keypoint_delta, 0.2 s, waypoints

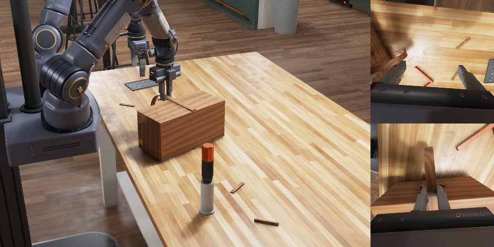R -78 755 1789, 0 100 0, 77 0 64, 19. L -189 700 1939, 1 100 0, -34 0 94, 110. Base. Camera 1673, 0 44 90, 100 1 0

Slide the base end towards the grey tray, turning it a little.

R473498514515500511485500489 L500500500501501499501501499
